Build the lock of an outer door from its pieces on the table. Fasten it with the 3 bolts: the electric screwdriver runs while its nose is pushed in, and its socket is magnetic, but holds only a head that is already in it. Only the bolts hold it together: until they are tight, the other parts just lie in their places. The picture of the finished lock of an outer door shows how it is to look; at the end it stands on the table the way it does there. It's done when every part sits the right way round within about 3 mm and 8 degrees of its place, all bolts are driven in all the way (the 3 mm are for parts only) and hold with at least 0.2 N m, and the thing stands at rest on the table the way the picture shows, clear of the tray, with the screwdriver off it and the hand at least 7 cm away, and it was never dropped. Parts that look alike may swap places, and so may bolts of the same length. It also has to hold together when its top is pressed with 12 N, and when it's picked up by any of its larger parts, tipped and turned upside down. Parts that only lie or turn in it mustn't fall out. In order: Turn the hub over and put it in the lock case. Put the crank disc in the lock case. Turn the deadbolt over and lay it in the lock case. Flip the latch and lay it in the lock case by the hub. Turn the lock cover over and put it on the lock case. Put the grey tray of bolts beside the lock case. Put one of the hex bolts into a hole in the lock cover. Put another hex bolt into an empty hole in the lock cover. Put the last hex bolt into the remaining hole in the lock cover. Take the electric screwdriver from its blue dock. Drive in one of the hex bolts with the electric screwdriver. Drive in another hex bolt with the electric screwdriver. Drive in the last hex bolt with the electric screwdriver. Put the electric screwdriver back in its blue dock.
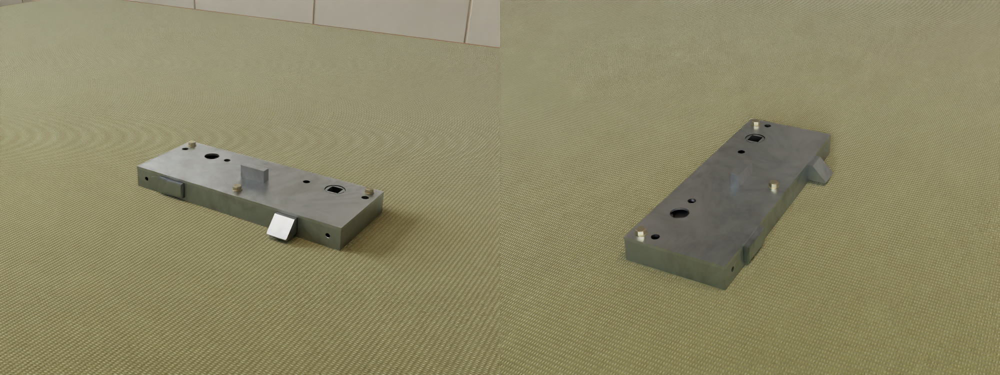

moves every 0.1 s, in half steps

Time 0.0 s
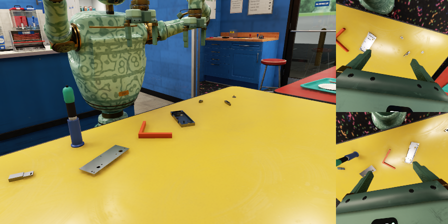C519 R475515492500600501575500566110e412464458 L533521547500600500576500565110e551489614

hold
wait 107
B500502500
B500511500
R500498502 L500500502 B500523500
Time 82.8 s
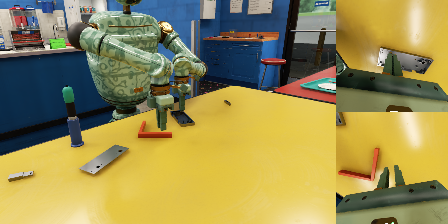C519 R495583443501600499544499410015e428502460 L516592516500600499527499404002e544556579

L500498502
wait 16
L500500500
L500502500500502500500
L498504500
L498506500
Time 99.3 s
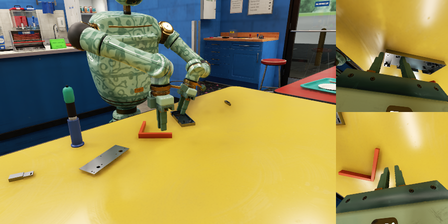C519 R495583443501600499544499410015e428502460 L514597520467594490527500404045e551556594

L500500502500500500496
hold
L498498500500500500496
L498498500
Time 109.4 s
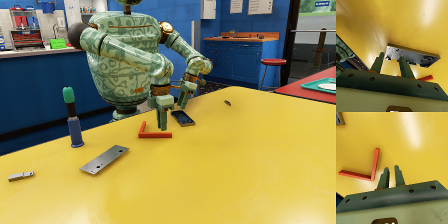C519 R495583443501600499544499410015e428502460 L514590520467594490528499404044e554553593

L498506502
L498512502
L498516502e488514504
L498520502
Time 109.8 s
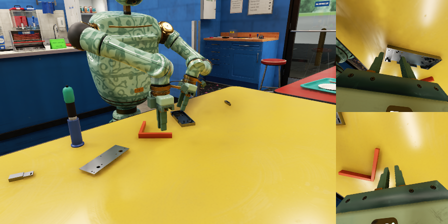C519 R495583443501600499544499410015e428502460 L514592520467594490528500404045e552555593

L498520502
L500516500
L500512500
L498508500
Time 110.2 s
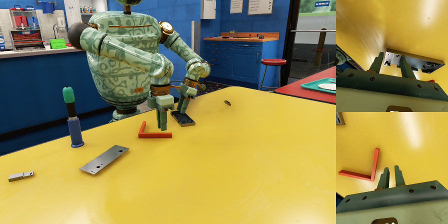C519 R495583443501600499544499410015e428502460 L514596521467594490528500404045e551557594

L498504502
hold
L500500500
L500500500500500500496
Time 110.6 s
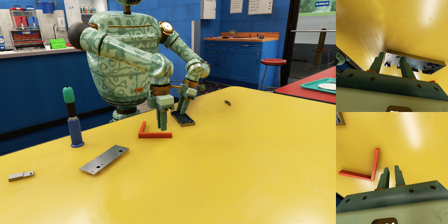C519 R495583443501600499544499410015e428502460 L514597521467594490528500404045e551557594

hold
L498498502500500500496
hold
hold
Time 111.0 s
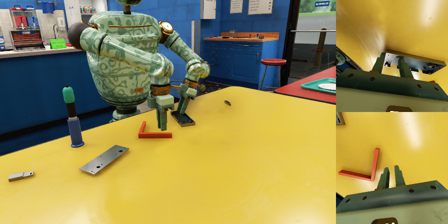C519 R495583443501600499544499410015e428502460 L513597521467594490528500404037e551557594

L500500500
hold
hold
L500498500500500500505
hold
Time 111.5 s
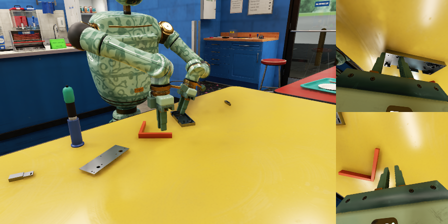C519 R495583443501600499544499410015e428502460 L514597521467594490528500404039e551557594

hold
hold
hold
L498496502
L498492502
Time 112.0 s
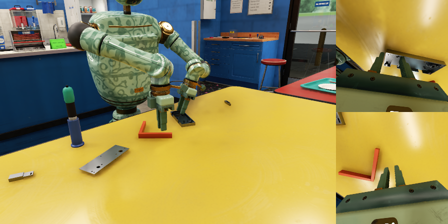C519 R495583443501600499544499410015e428502460 L513596521467594490528500404042e551557594

L498486502
L498478502
L500474500
L500476500
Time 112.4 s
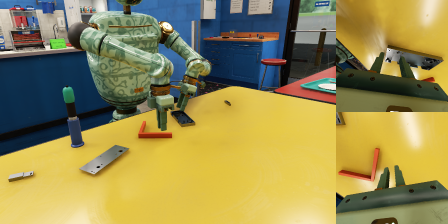C519 R495583443501600499544499410015e428502460 L513592521467594490528500404042e552555593

L500480500
L500486500
hold
hold
hold
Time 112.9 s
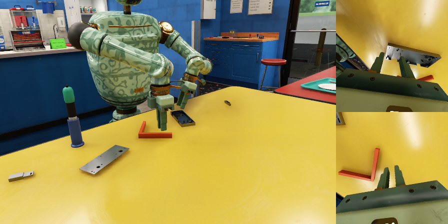C519 R495583443501600499544499410015e428502460 L513590520467594490528500404042e553553593

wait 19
L500500502500500498503
L500502502
L500506502
L498512502
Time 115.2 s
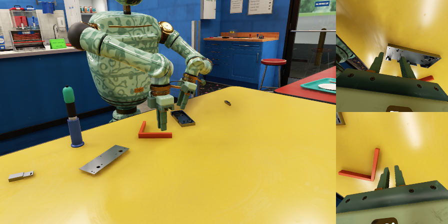C519 R495583443501600499544499410015e428502460 L514590521468594490528499404045e553553593

L498516502
L500518502
L502520500
L502516500
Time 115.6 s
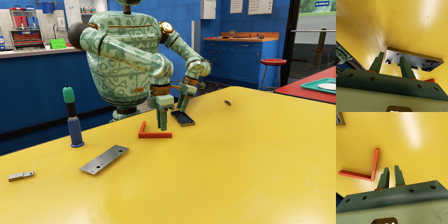C519 R495583443501600499544499410015e428502460 L514594521468594490528500404045e552555594

L500512500
L498508500
L498504502
L500502502
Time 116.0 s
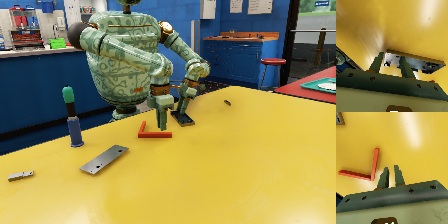C519 R495583443501600499544499410015e428502460 L514597521468594490528500404045e551556594

hold
hold
L498498500498500500496
hold
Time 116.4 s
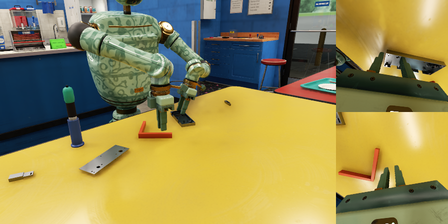C519 R495583443501600499544499410015e428502460 L514597521467594490528499404041e551557594

L500498500500500500496
hold
L500500502500500500497
Le496506500
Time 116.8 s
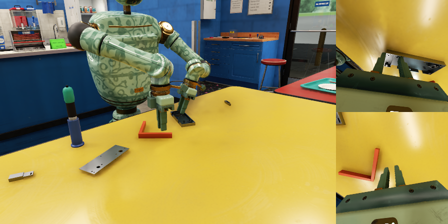C519 R495583443501600499544499410015e428502460 L514597521467594490528499404034e551556594

hold
hold
L498498500500500500508
hold
